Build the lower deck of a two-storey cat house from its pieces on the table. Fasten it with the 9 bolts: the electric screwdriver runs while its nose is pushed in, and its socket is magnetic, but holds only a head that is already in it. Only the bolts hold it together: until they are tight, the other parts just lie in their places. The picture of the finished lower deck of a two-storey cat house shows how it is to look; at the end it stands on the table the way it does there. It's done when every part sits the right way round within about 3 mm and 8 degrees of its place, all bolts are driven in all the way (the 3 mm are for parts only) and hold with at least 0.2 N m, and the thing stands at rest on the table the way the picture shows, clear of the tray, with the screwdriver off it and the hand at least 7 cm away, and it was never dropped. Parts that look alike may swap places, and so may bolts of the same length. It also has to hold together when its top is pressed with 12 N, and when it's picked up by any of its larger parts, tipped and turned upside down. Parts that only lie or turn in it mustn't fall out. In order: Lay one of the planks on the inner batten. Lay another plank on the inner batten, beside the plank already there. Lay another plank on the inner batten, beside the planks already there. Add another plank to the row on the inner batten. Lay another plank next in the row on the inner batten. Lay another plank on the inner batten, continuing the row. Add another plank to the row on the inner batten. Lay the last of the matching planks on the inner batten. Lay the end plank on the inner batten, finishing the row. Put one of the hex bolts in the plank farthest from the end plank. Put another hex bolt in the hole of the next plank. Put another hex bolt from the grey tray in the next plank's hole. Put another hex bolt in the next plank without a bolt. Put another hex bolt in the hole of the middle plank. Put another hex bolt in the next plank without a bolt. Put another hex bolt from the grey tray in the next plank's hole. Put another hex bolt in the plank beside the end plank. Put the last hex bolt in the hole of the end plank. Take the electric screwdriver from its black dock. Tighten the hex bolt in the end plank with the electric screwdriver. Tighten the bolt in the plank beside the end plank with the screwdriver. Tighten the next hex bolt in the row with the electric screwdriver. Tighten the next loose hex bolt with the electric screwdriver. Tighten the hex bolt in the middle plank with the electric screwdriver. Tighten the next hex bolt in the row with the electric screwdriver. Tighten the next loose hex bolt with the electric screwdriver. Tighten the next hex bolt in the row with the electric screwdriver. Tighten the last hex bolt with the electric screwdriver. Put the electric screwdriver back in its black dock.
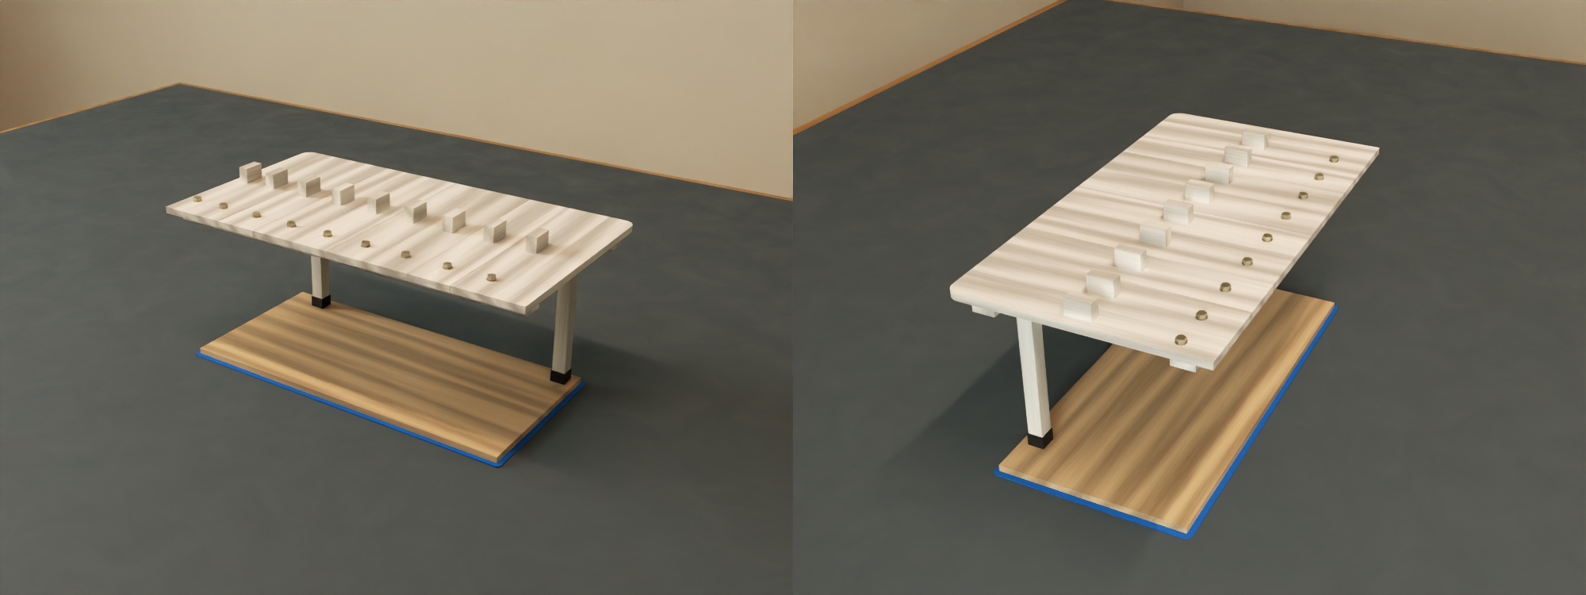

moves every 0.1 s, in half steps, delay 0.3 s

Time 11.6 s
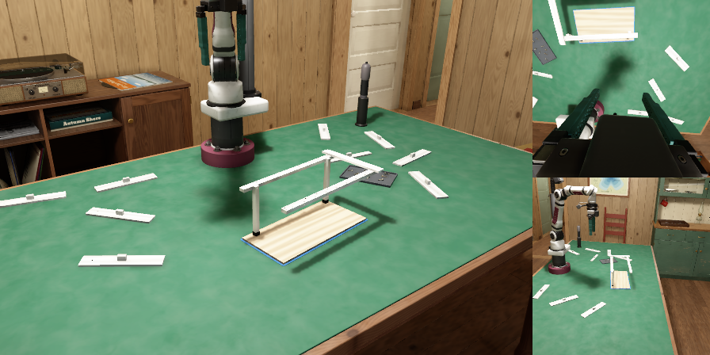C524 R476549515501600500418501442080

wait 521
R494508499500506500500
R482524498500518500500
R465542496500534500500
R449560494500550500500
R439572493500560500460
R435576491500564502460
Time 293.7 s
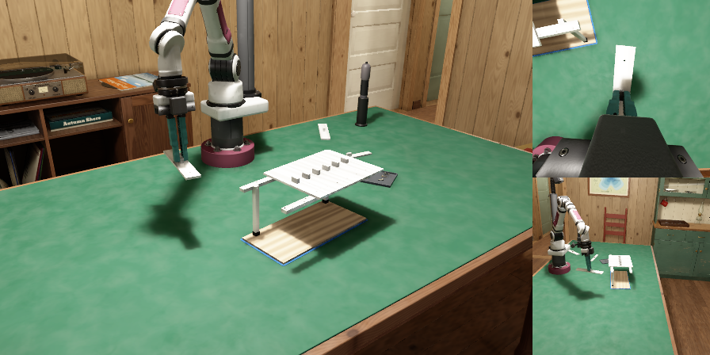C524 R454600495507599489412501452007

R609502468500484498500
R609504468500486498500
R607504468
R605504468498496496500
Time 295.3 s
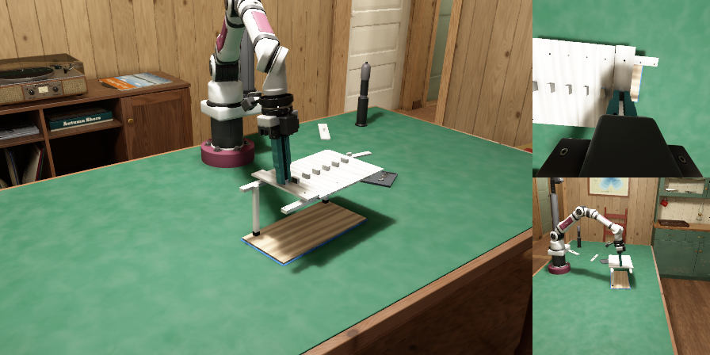C524 R509605478510599490427501432007

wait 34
R500502500
R500504500
R500506500
R502506500
hold
R502502502
R500504502
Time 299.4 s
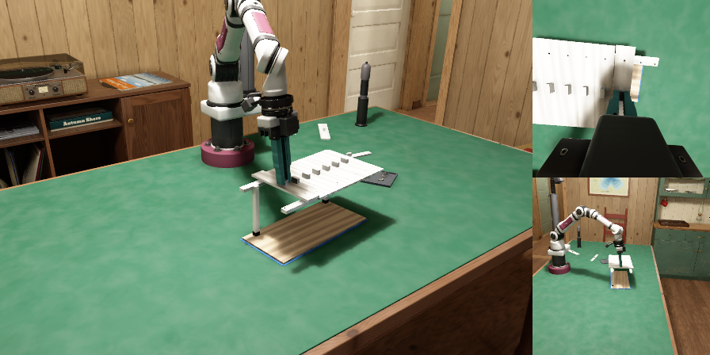C524 R509606478510599490427501432007

hold
R500504500
R500506500
hold
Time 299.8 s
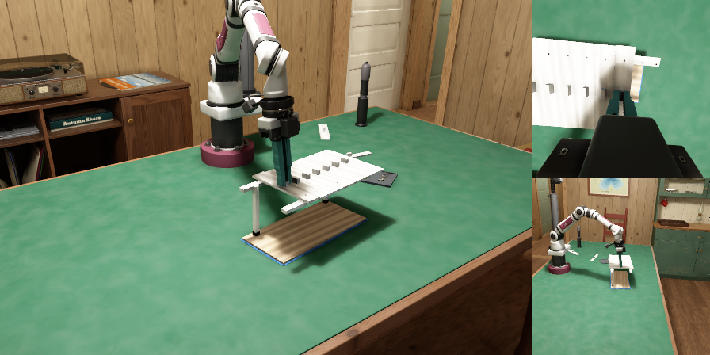C524 R509607478510599490427501432007

R500506500
hold
hold
hold
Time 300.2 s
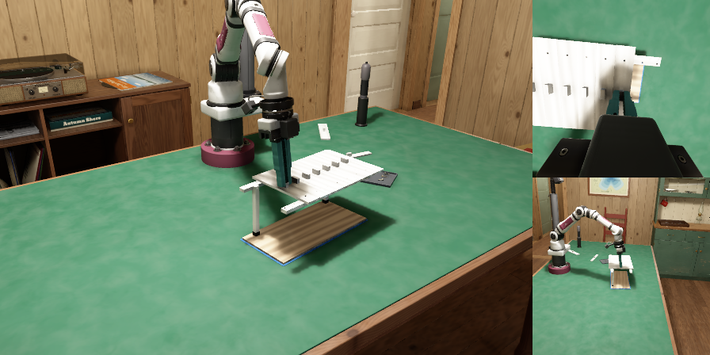C524 R509607479510599490427501432007

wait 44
R500504500500500500514
R500504500500500500513
hold
hold
R500498500
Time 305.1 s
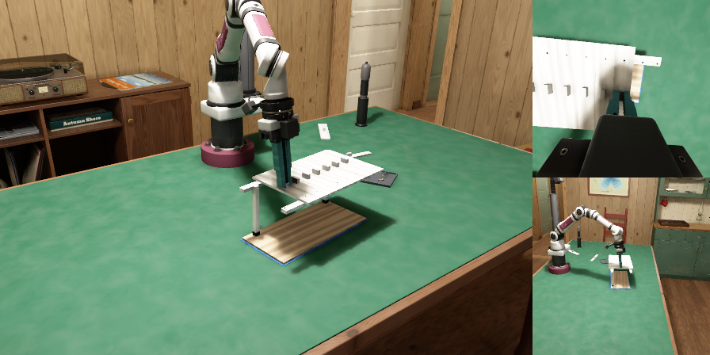C524 R509607479510599490427501432007

R500482500
R502464504
R517466530504496500500
R538482566510490501500
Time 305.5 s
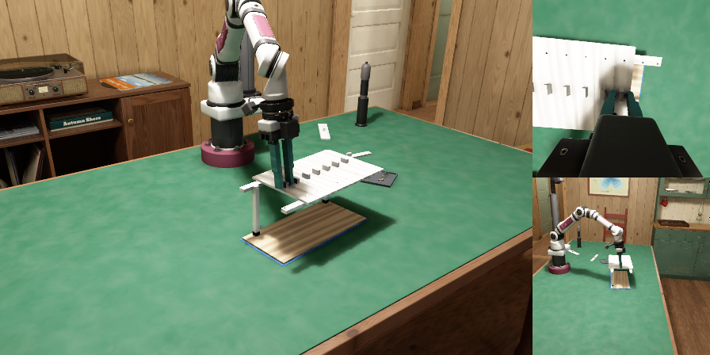C524 R509607479510599491427501432020

R550496589512486501500
R553502597512486501514
R551504601514486502500
R549504601515486504500
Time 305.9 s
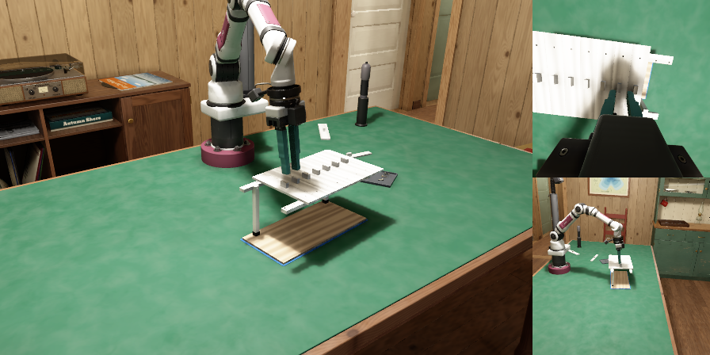C524 R514602487510599494430503429020

R546504604515486504500
R544504604515486504500
R542502604513486505500
R540500606513486505500
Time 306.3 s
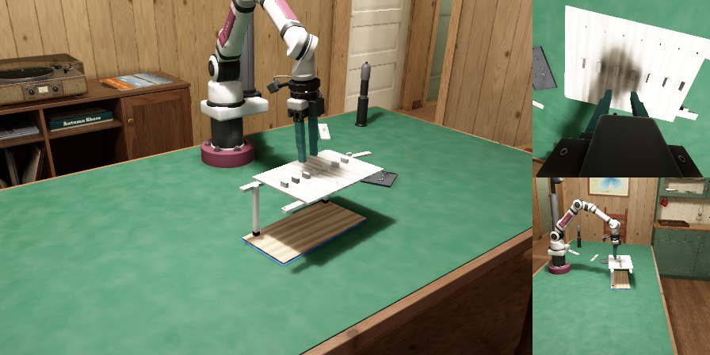C524 R525603508508600503437508423034

R536502609513486507500
R536506607513486507500
R536510607513486507500
R534512607511486509500
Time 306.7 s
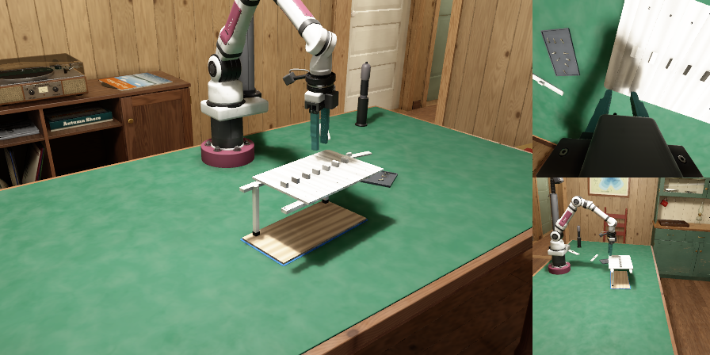C524 R533603529504599512444512418034

R530514607511488509500
R528514608509488509500
R526516608509486509500
R524516610509486509500
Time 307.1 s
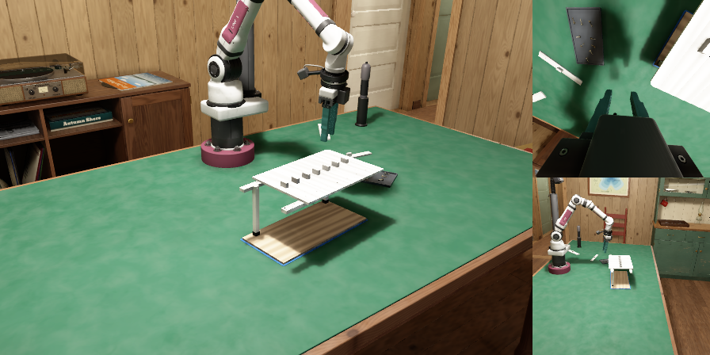C524 R540605551496598518452514413034

R522518608507488511500
R520520606507488511500
R518522607507486511500
R518520609505486511500
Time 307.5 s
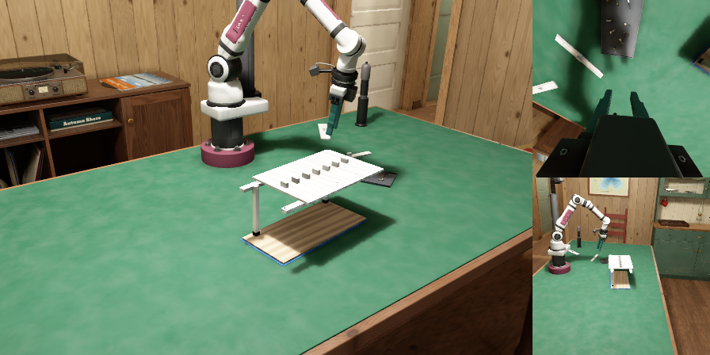C524 R546608573487597522459515410034

R516520609503488512500
R514522609503488512500
R512522607503488510500
R508524606503486512500
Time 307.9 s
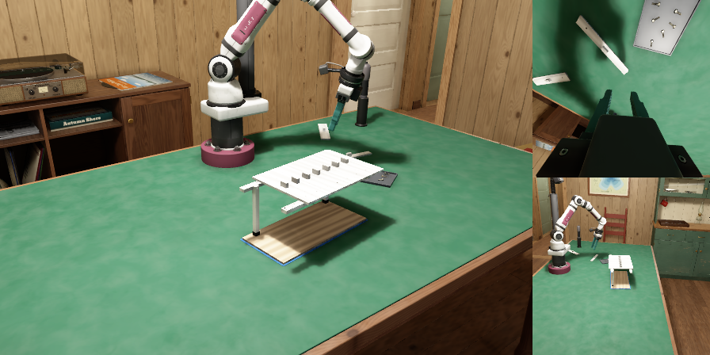C524 R549612595476594522467513407034

R506524606501486512500
R506524606501488512500
R506524606501488512500
R504526606499486512500
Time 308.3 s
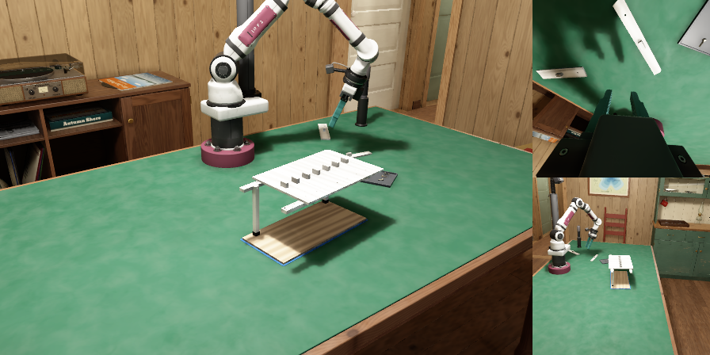C524 R551617617465592519475511404034

R502526606497486512500
R500526605497488510500
R497528603497486510500
R495528603495486511500
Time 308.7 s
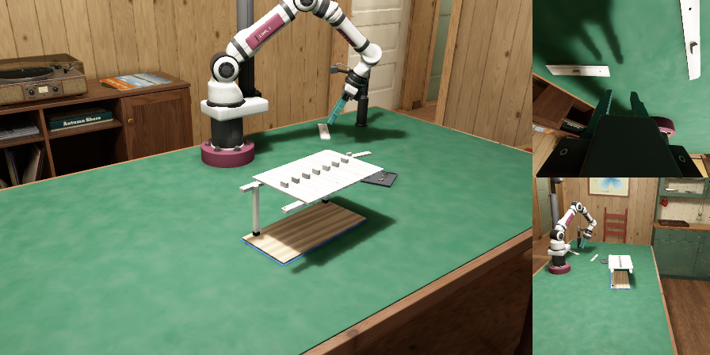C524 R552622641453588512485506401034

R496528591495488511500
R494528575497490508500
R497532547498494504500
R500534522
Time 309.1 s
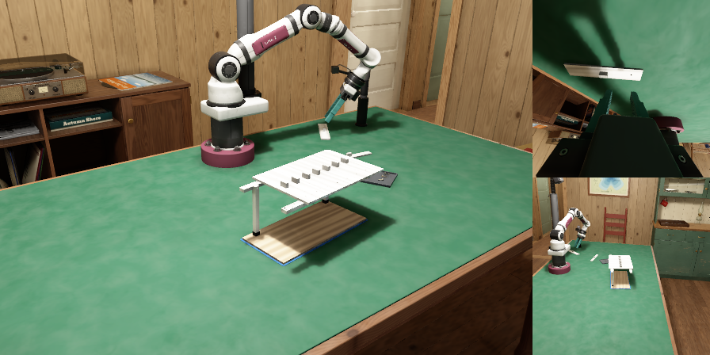C524 R552627659446584504494501400034

R501524506
hold
hold
hold
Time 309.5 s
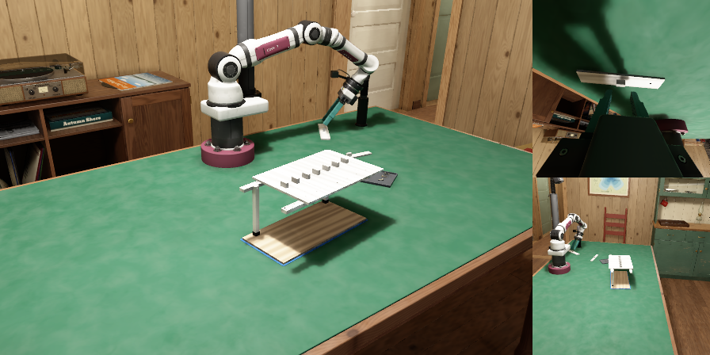C524 R551633667443582501498499400034

hold
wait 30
R502508500
R502520500
R502524502
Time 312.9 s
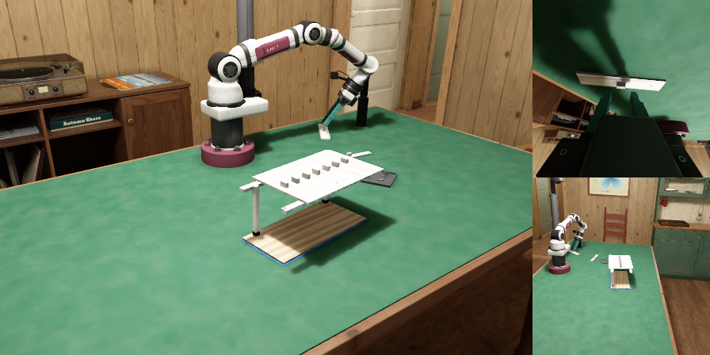C524 R551634667444583501498500400034

R502522502
R500514502
hold
hold
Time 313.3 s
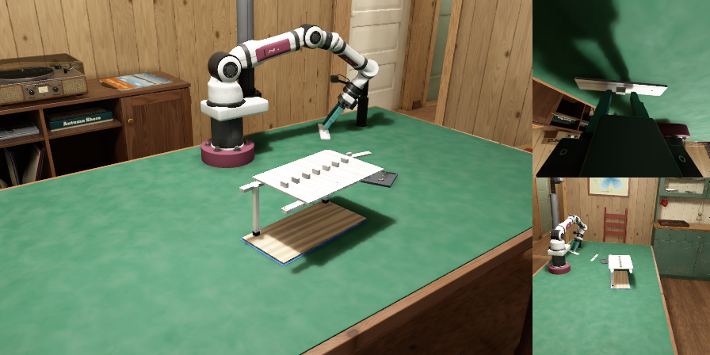C524 R552637668444583501498500400034

R502500500500500500466
hold
hold
hold
hold
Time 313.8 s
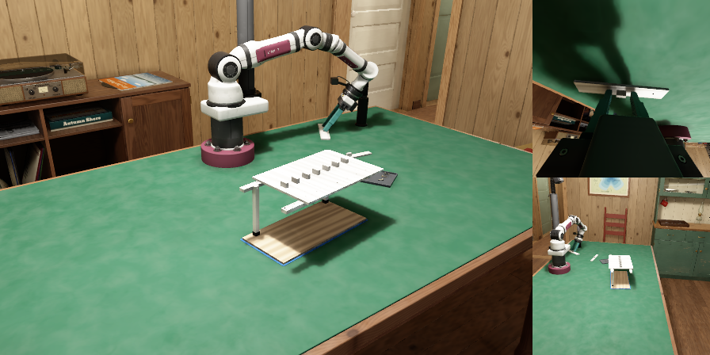C524 R552639668444583501498500400034

hold
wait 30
R500494500
R500478498
R500462486502500498500
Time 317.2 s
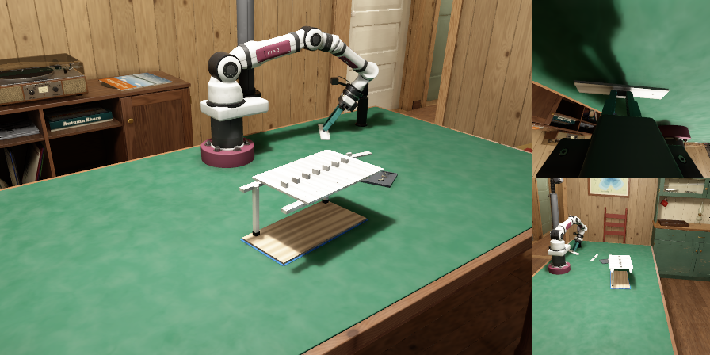C524 R552639668444583501498500400017

R501458454503496494500
R502460423503494492500
R504460407503492490500
R503460401503490490500
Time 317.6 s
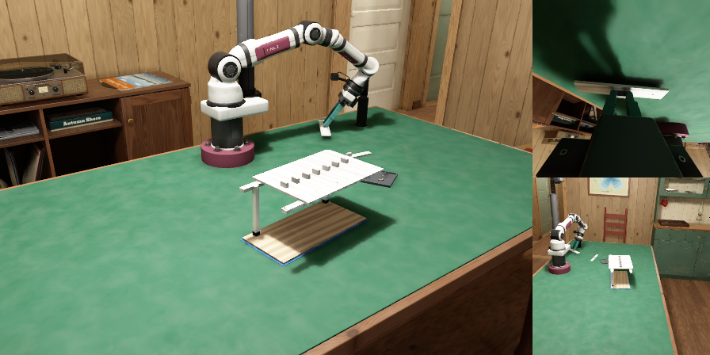C524 R552633664446584502498502400017

R501462397501490490500
R498464396501490490500
R496464396499488490500
R494464396497488492500
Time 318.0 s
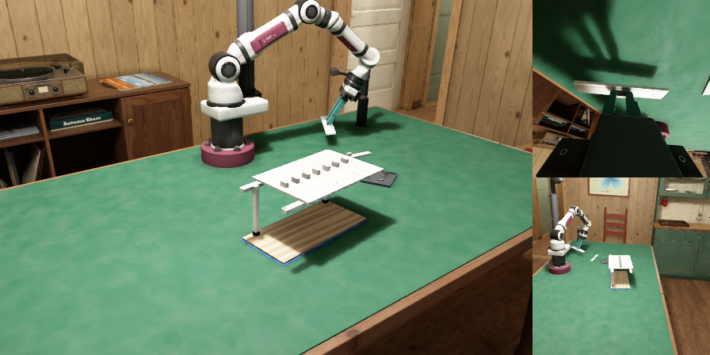C524 R553626647452588503503505400017

R492466394497488492500
R490468394497488492500
R488468395497488494500
R488468395495488494500
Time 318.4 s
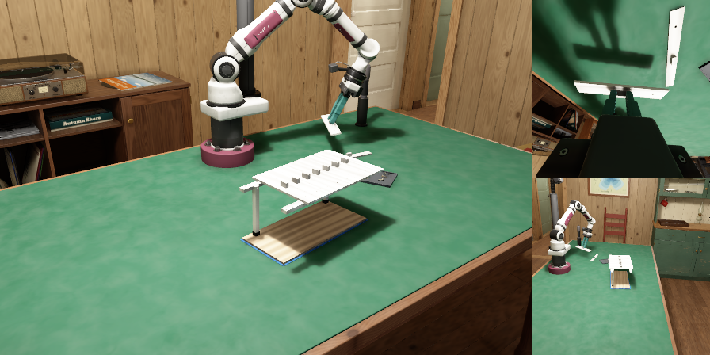C524 R552618626459591501511505401017

R486466395495488494500
R484466395493488495500
R482466393494488497500
R480468392494488497500
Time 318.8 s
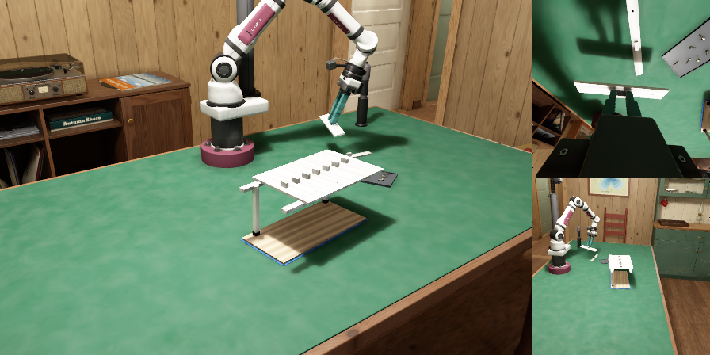C524 R549612604465594497519504402017

R478468392494488499500
R476470394492488499500
R476470394492486499500
R476472394492486499500
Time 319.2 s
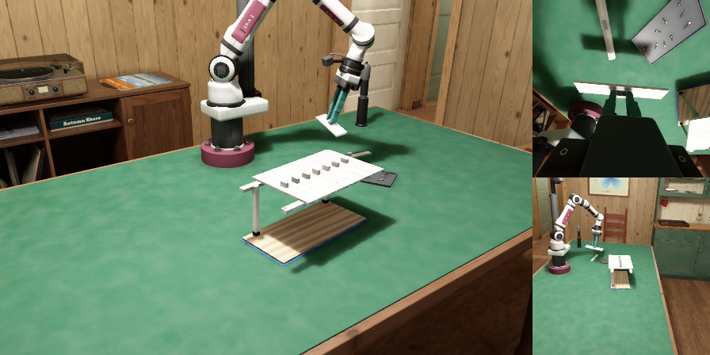C524 R545605582469595492526501404017

R474472394492488501500
R472474394492488503500
R470476393492486503500
R468478393492486503500
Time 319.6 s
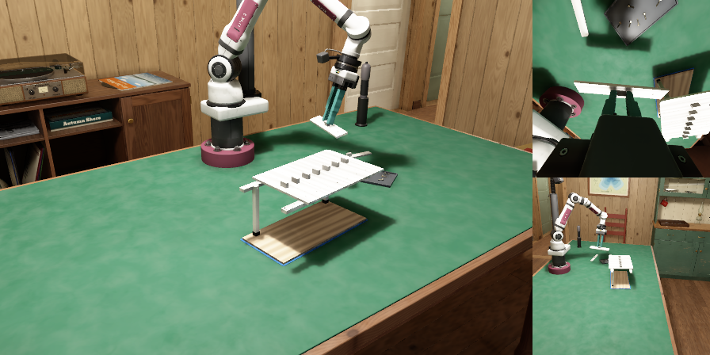C524 R540599561471595487535497406017

R466480393491488505500
R464486393491488507500
R462490394493486507500
R460494394493486507500
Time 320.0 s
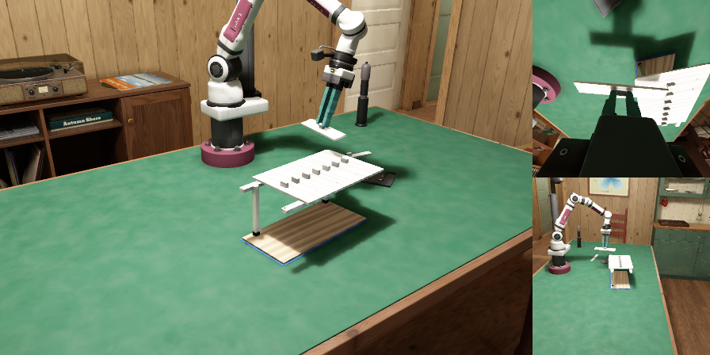C524 R534594539472594481543494410017

R458498394491486507500
R456502396491488509500
R454504398493486511500
R452506399493486511500
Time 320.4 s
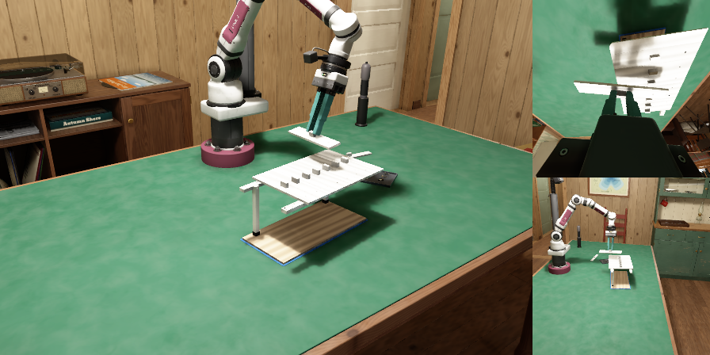C524 R525592515470592473552493415017

R451510399493486513500
R449514401495488513500
R449520403495488513500
R452524409495488513500
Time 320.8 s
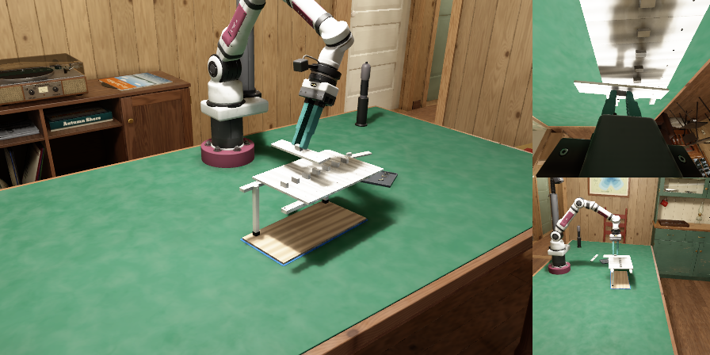C524 R515594494466588468560494420017

R457526422495490513500
R467528441497492510500
R482530468497494506500
R493530489
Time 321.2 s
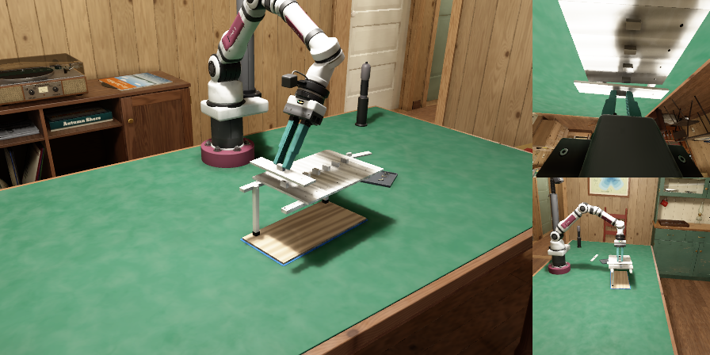C524 R507598478462585465566498425017

hold
R500506500
hold
hold
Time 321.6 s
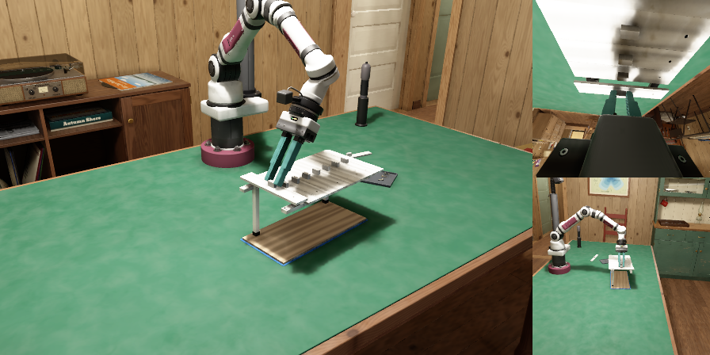C524 R503604472459583462568500427017

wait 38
R500502500
R500504502
R500506502500500502500
R502504502
R502504502
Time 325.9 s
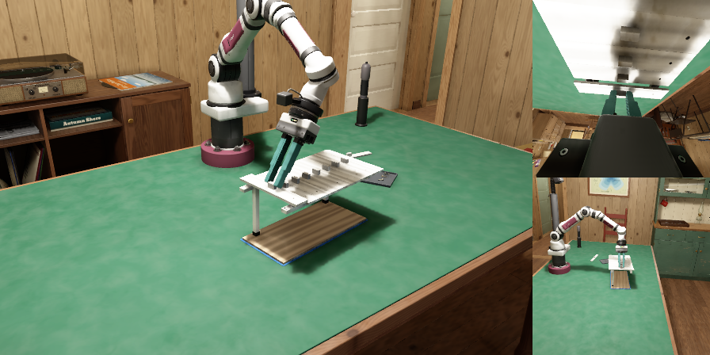C524 R503604472459583462568500427017

hold
R500504502
R500506500
R500506500
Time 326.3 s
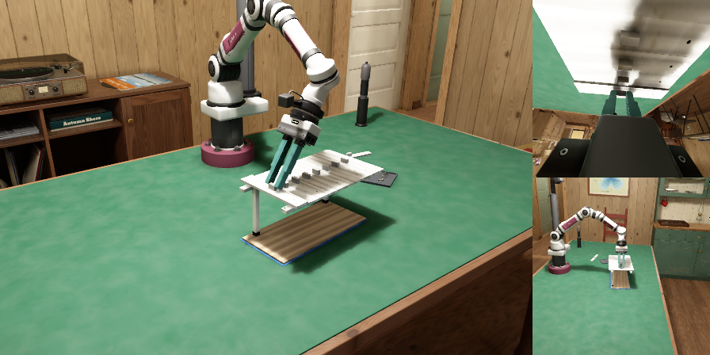C524 R503605473459583462568500427017

R500506500
hold
hold
hold
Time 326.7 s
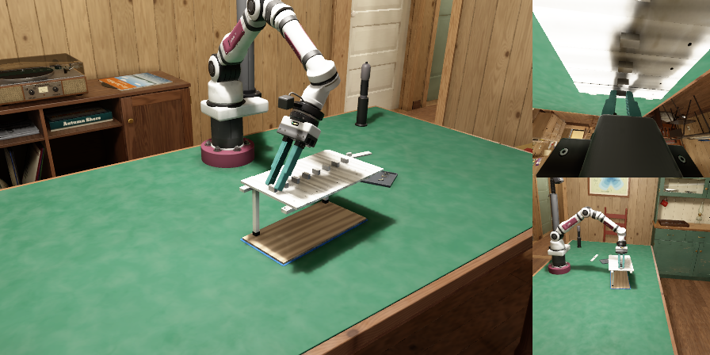C524 R503606473459583462568500427017

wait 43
R498502500500500500514
R498502500500500500513
hold
hold
hold
